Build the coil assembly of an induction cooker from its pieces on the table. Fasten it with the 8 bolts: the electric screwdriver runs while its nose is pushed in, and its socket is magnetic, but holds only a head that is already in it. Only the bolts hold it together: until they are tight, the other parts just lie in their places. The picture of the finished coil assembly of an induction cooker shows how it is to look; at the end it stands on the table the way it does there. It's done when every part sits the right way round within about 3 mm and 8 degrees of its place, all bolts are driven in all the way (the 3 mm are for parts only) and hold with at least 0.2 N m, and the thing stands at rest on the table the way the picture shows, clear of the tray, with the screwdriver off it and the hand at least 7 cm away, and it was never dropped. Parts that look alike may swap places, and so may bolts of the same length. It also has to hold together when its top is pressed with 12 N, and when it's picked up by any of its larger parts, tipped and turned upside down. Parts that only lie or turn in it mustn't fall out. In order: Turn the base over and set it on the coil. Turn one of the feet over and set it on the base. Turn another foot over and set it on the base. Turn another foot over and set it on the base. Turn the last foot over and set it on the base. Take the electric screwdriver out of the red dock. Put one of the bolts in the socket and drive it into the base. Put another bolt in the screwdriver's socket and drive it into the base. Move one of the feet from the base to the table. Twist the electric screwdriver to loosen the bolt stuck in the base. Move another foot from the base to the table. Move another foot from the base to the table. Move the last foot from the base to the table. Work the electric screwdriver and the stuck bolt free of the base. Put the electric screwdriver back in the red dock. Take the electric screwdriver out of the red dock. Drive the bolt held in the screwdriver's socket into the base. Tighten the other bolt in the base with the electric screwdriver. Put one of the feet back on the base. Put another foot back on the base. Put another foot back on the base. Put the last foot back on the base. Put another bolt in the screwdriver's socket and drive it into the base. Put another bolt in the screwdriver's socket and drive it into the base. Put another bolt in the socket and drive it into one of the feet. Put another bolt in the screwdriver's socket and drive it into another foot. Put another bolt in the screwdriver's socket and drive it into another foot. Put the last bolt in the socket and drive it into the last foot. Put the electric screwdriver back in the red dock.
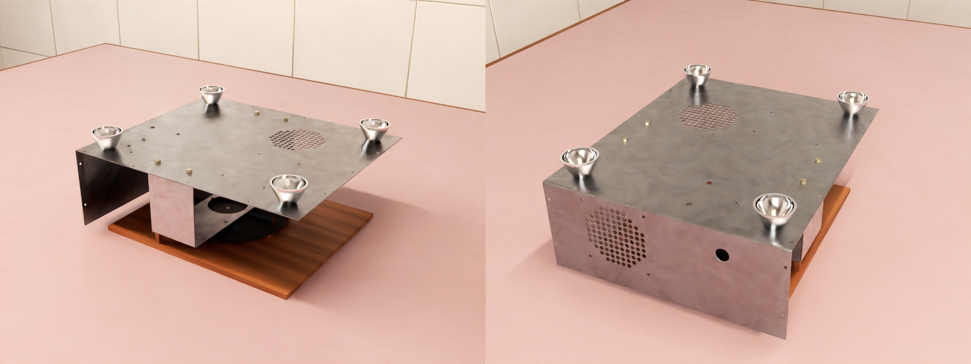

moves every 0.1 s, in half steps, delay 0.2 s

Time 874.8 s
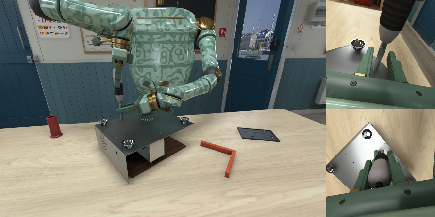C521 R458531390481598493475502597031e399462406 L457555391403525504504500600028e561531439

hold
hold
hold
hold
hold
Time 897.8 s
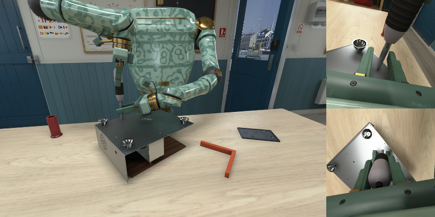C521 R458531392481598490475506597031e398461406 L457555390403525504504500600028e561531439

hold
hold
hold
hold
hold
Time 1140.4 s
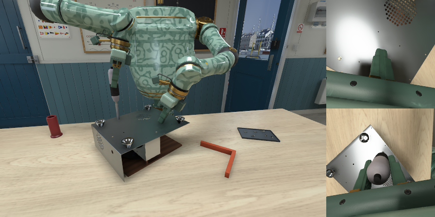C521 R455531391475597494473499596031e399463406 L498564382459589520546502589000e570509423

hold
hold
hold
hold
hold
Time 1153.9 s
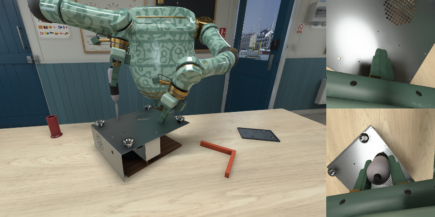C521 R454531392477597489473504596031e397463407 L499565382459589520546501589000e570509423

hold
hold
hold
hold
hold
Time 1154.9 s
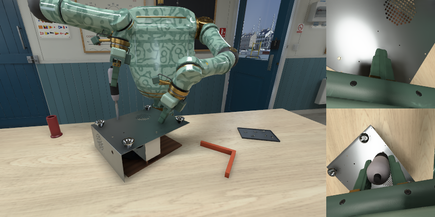C521 R454531392476597489473504596031e397463407 L499565381459589520546501589000e570509423

hold
hold
hold
hold
hold
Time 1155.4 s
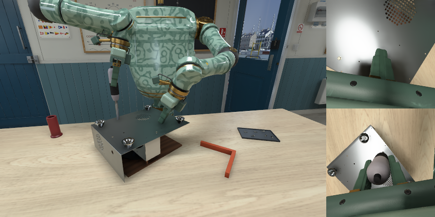C521 R454531392476597489473504596031e397463407 L499565381459589520546501589000e570509423

hold
hold
hold
hold
hold
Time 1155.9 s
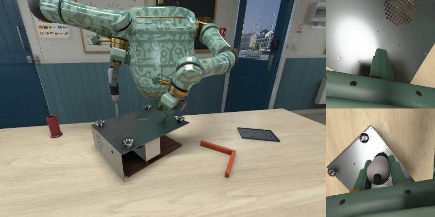C521 R454531392476597489473504596031e397463407 L499565381459589520546501589000e570509423

hold
hold
hold
hold
hold
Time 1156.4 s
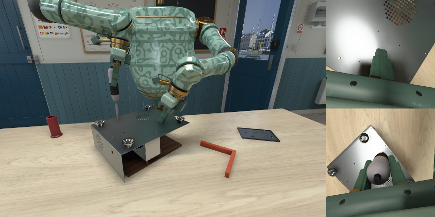C521 R454531392476597489473504596031e397463407 L499565381459589520546501589000e570509423

hold
hold
hold
hold
hold
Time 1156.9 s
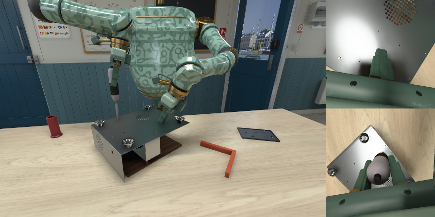C521 R454531392476597489473504596031e397463407 L499565381459589520546501589000e570509423

hold
hold
hold
hold
hold
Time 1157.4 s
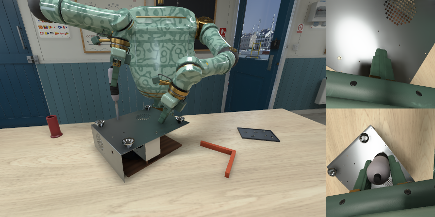C521 R454531392476597489473504596031e397463407 L499565381459589520546501589000e570509423

hold
hold
hold
hold
hold
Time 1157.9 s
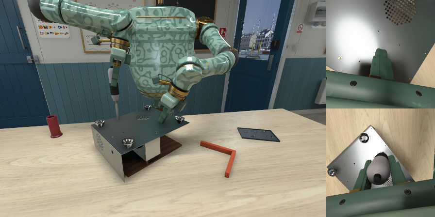C521 R454531392476597489473504596031e397463407 L499565381459589520546501589000e570509423

hold
hold
hold
hold
hold
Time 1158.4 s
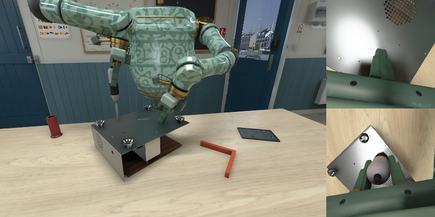C521 R454531392476597489473504596031e397463407 L499565381459589520546501589000e570509423

hold
hold
hold
hold
hold
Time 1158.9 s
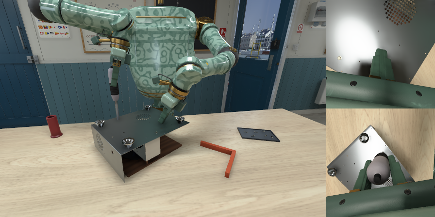C521 R454531392476597489473504596031e397463407 L499565381459589520546501589000e570509423

hold
hold
hold
hold
hold
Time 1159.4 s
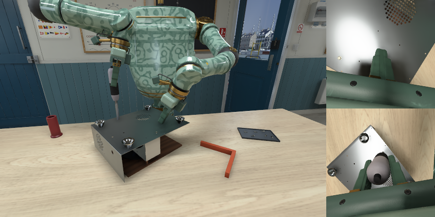C521 R454531392476597489473504596031e397463407 L499565381459589520546501589000e570509423

hold
hold
hold
hold
hold
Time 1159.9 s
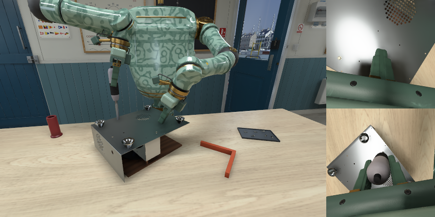C521 R454531392476597489473504596031e397463407 L499565381459589520546501589000e570509423

hold
hold
hold
hold
hold
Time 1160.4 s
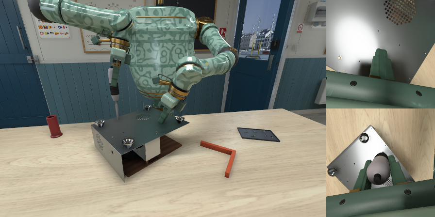C521 R454531392476597489473504596031e397463407 L499565381459589520546501589000e570509423

hold
hold
hold
hold
hold
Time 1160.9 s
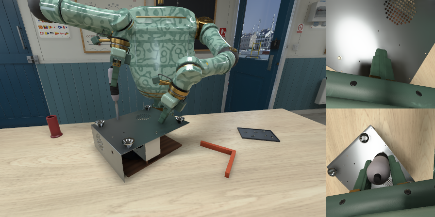C521 R454531392476597489473504596031e397463407 L499565381459589520546501589000e570509423

hold
hold
hold
hold
hold
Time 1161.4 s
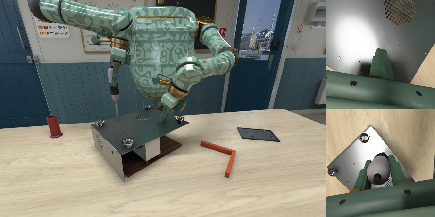C521 R454531392476597489473504596031e397463407 L499565381459589520546501589000e570509423

hold
hold
hold
hold
hold
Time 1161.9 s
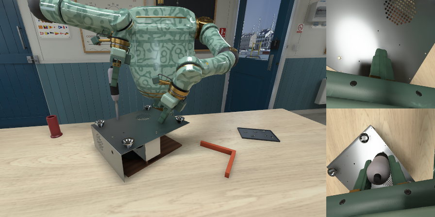C521 R454531392476597489473504596031e397463407 L499565381459589520546501589000e570509423

hold
hold
hold
hold
hold
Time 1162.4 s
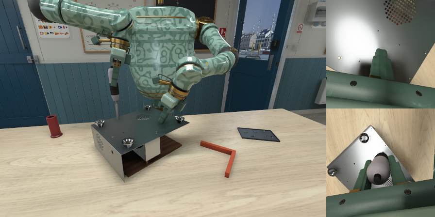C521 R454531392476597489473504596031e397463407 L499565381459589520546501589000e570509423

R501496502
hold
hold
hold
hold
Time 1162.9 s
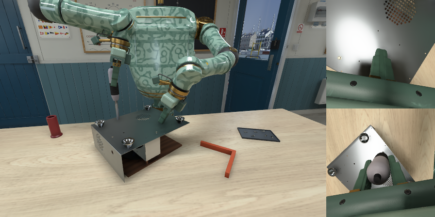C521 R454531392476596489473504596031e397463407 L499565381459589520546501589000e570509423

hold
hold
hold
hold
hold
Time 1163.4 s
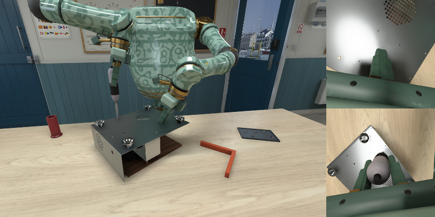C521 R454531392476596489473504596031e397463407 L499565381459589520546501589000e570509423

hold
hold
hold
hold
hold
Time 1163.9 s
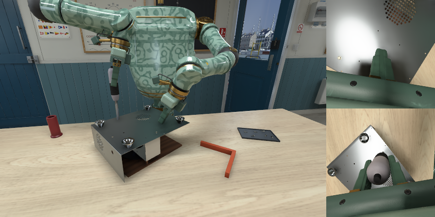C521 R454531392476596489473504596031e397463407 L499565381459589520546501589000e570509423

hold
hold
hold
hold
hold
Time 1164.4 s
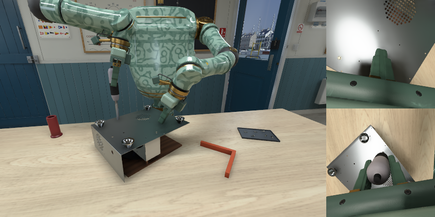C521 R454531392476596489473504596031e397463407 L499565381459589520546501589000e570509423

hold
hold
hold
hold
hold
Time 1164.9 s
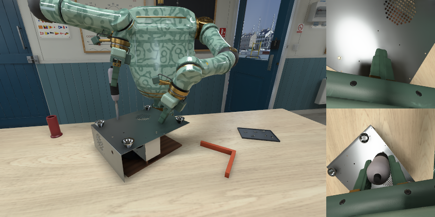C521 R454531392476596489473504596031e397463407 L499565381459589520546501589000e570509423

hold
hold
hold
hold
hold
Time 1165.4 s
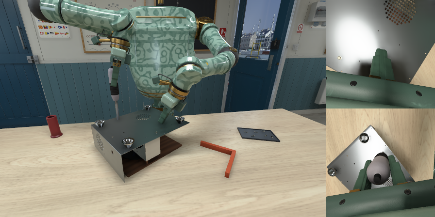C521 R454531392476596489473504596031e397463407 L499565381459589520546501589000e570509423

hold
hold
hold
hold
hold
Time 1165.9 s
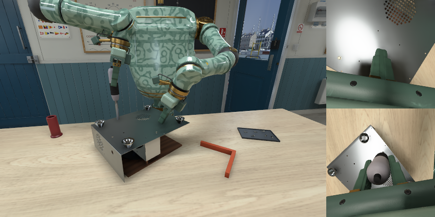C521 R454531392476596489473504596031e397463407 L499565381459589520546501589000e570509423

hold
hold
hold
hold
hold
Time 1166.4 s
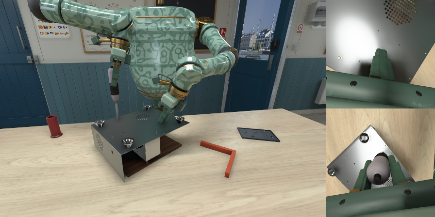C521 R454531392476596489473504596031e397463407 L499565381459589520546501589000e570509423

hold
hold
hold
hold
hold
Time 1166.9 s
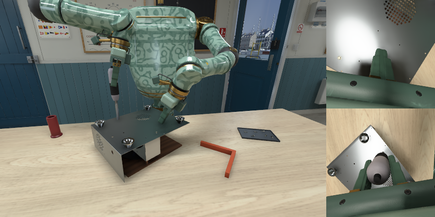C521 R454531392476596489473504596031e397463407 L499565381459589520546501589000e570509423

hold
hold
hold
hold
hold
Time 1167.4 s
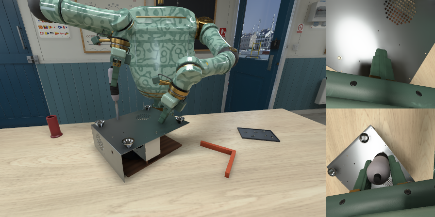C521 R454531392476596489473504596031e397463407 L499565381459589520546501589000e570509423

hold
hold
hold
hold
hold
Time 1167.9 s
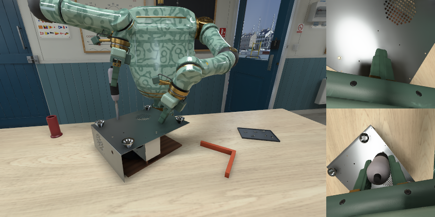C521 R454531392476596489473504596031e397463407 L499565381459589520546501589000e570509423

hold
hold
hold
hold
hold
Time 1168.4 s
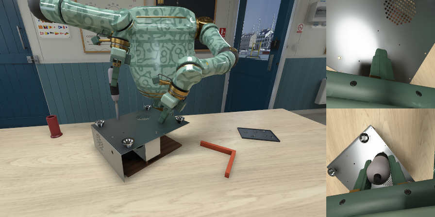C521 R454531392476596489473504596031e397463407 L499565381459589520546501589000e570509423

hold
hold
hold
hold
hold
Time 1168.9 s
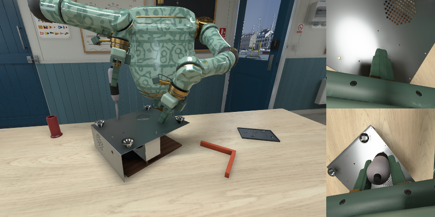C521 R454531392476596489473504596031e397463407 L499565381459589520546501589000e570509423

hold
hold
hold
hold
hold
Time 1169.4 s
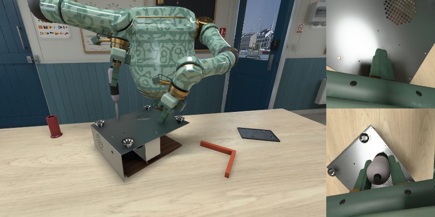C521 R454531392476596489473504596031e397463407 L499565381459589520546501589000e570509423

hold
hold
hold
hold
hold
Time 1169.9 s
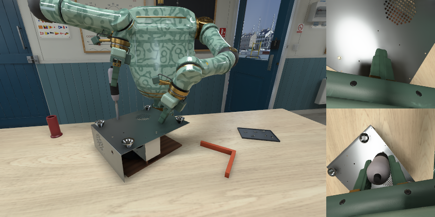C521 R454531392476596489473504596031e397463407 L499565381459589520546501589000e570509423

hold
hold
hold
hold
hold
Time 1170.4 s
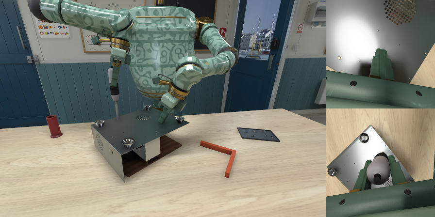C521 R454531392476596489473504596031e397463407 L499565381459589520546501589000e570509423

hold
hold
hold
hold
hold
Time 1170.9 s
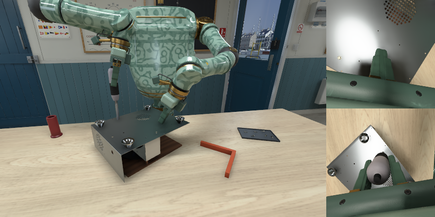C521 R454531392476596489473504596031e397463407 L499565381459589520546501589000e570509423

hold
hold
hold
hold
hold
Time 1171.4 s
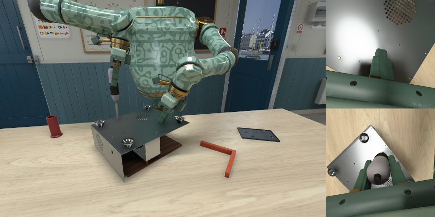C521 R454531392476596489473504596031e397463407 L499565381459589520546501589000e570509423

hold
hold
hold
hold
hold
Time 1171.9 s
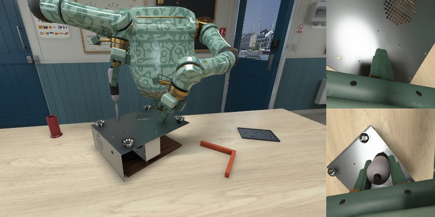C521 R454531392476596489473504596031e397463407 L499565381459589520546501589000e570509423

hold
hold
hold
hold
hold
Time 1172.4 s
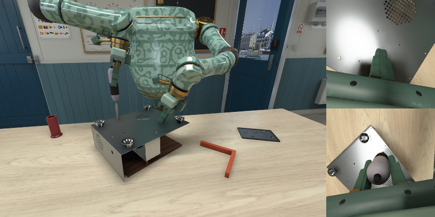C521 R454531392476596489473504596031e397463407 L499565381459589520546501589000e570509423

hold
hold
hold
hold
hold
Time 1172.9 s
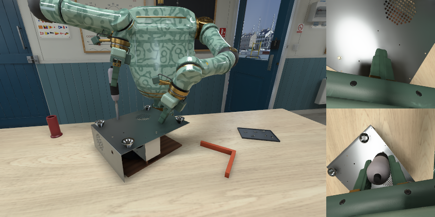C521 R454531392476596489473504596031e397463407 L499565381459589520546501589000e570509423

hold
hold
hold
hold
hold
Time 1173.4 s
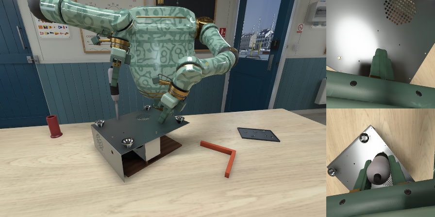C521 R454531392476596489473504596031e397463407 L499565381459589520546501589000e570509423

hold
hold
hold
hold
hold
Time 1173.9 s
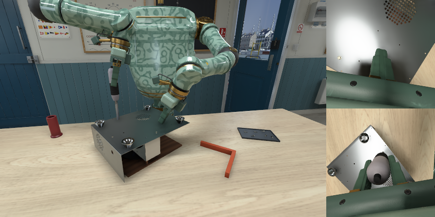C521 R454531392476596489473504596031e397463407 L499565381459589520546501589000e570509423

hold
hold
hold
hold
hold
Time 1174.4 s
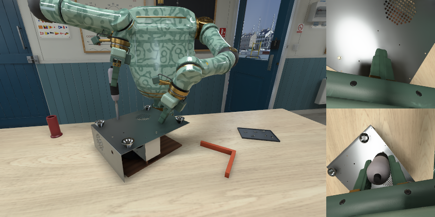C521 R454531392476596489473504596031e397463407 L499565381459589520546501589000e570509423

hold
hold
hold
hold
hold
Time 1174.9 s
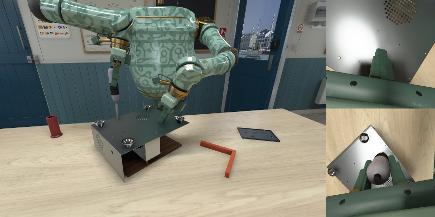C521 R454531392476596489473504596031e397463407 L499565381459589520546501589000e570509423

hold
hold
hold
hold
hold
